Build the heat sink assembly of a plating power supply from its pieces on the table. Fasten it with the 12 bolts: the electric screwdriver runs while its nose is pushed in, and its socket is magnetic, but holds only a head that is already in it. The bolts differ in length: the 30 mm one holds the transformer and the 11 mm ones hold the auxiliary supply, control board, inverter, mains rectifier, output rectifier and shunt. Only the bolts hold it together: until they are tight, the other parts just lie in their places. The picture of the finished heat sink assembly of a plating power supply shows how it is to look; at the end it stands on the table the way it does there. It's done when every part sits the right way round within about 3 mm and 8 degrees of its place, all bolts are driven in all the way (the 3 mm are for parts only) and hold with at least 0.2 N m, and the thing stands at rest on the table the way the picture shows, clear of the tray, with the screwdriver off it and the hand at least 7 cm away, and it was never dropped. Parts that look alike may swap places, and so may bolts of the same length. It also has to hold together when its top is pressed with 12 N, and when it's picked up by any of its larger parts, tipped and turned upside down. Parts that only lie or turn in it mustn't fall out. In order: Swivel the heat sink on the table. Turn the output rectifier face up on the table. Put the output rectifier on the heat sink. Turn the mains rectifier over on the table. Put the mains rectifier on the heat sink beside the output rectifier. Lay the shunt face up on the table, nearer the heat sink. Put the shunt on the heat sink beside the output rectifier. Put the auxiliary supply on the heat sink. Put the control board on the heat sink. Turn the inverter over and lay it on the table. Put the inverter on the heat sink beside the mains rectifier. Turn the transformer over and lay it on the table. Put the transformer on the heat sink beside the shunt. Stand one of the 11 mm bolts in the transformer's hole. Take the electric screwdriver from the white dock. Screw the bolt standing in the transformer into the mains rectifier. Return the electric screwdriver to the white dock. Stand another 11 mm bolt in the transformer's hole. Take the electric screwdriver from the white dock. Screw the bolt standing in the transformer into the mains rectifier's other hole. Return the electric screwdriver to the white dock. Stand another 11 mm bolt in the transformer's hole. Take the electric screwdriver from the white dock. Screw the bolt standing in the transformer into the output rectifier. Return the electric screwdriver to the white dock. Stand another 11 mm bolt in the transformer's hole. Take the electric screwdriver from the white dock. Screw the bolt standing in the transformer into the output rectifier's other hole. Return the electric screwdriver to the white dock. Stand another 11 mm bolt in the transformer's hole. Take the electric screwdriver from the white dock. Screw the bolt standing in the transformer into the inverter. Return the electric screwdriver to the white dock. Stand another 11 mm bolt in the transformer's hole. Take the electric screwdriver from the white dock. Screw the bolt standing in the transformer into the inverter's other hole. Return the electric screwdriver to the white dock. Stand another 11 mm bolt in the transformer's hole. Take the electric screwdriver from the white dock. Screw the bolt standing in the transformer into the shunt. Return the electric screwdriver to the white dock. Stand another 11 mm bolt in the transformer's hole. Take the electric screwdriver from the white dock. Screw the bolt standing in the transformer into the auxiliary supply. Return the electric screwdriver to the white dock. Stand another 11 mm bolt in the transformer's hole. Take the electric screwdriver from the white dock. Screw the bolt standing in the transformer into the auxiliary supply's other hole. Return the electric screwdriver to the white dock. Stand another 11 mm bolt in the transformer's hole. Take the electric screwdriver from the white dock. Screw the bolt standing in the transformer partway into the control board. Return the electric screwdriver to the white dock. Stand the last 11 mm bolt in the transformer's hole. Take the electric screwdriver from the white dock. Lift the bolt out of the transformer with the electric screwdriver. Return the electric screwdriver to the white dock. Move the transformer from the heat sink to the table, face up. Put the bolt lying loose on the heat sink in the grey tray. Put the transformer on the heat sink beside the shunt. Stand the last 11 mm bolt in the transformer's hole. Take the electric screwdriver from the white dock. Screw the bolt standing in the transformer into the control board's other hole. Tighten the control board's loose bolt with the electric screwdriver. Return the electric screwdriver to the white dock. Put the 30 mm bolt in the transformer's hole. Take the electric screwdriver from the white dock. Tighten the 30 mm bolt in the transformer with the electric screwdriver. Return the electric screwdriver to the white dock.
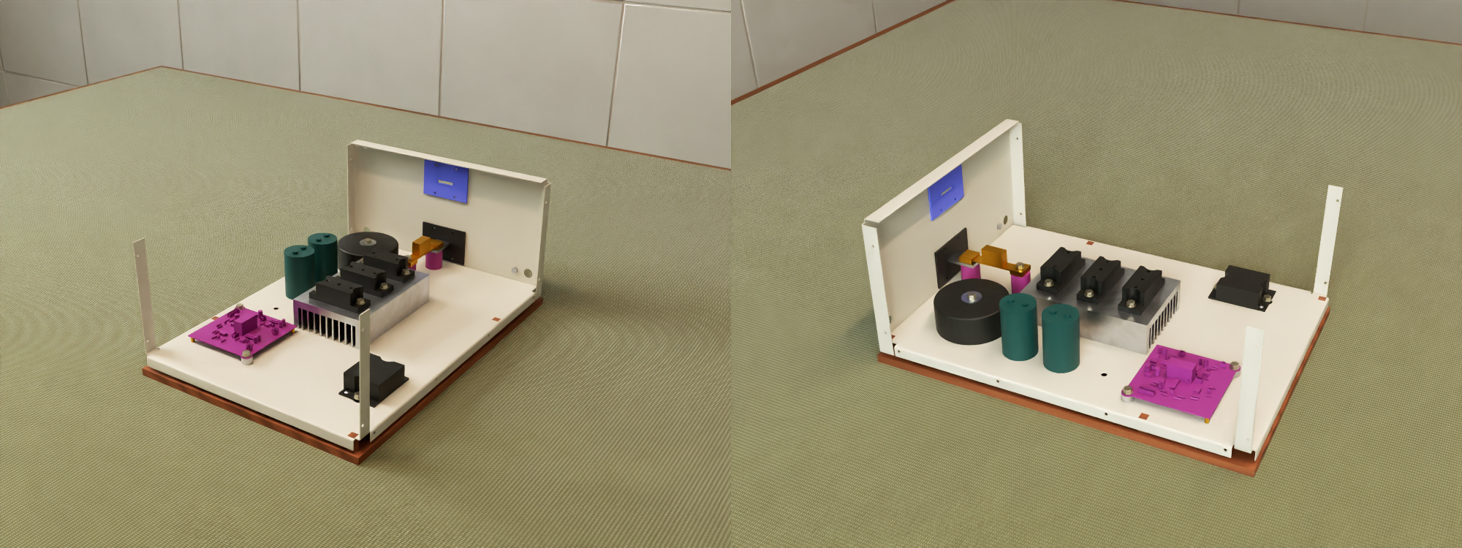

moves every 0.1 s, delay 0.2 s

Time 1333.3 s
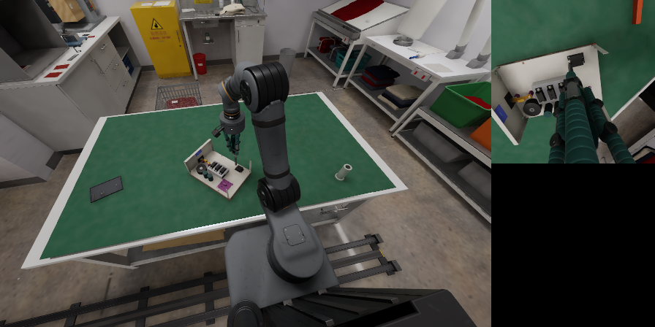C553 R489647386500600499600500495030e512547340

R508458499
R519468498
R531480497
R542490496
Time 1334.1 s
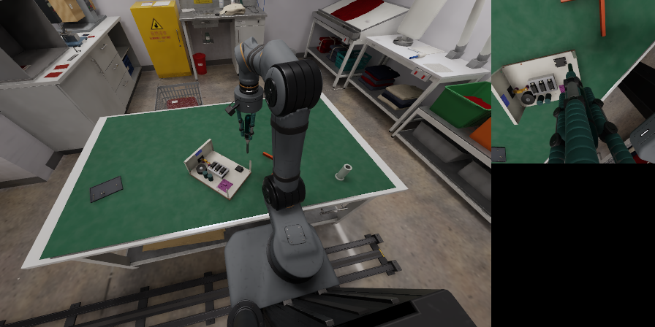C553 R507622384500600499600500495030e526541329

R550500496
R551499495
R551498495
R551498496
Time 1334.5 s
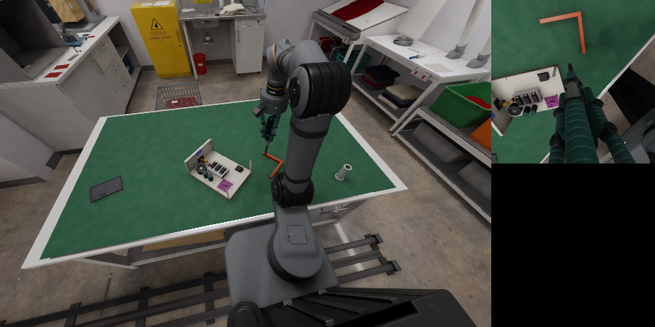C553 R530622383500600499600500495030e536540325

R551500496
R551500495
R551499495
R551499495
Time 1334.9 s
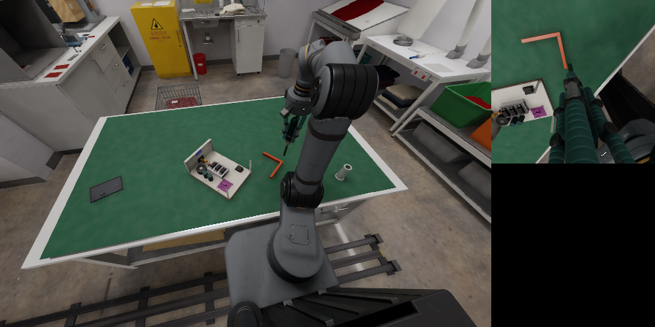C553 R552622381499600499600501495030e546540323

R551499496
R550500496
R550500495
R550499494
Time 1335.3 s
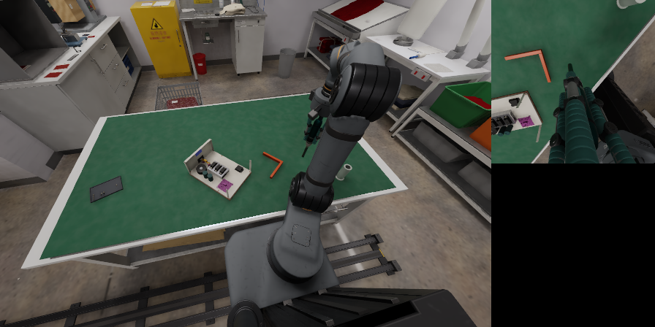C553 R575622379499600499600501495030e556541324

R550499494
R549501495
R549503495
R548508495
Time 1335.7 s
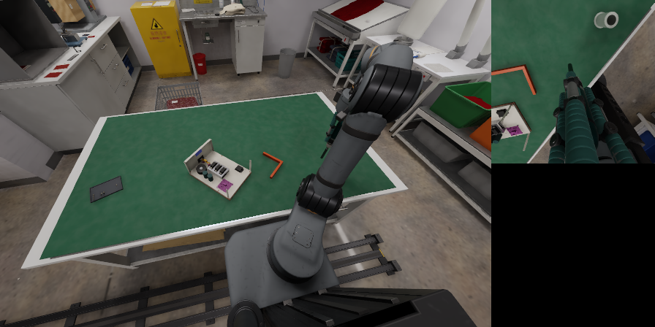C553 R597622377499600499600501495030e568543327

R547513495
R545517496
R539521497
R529525499
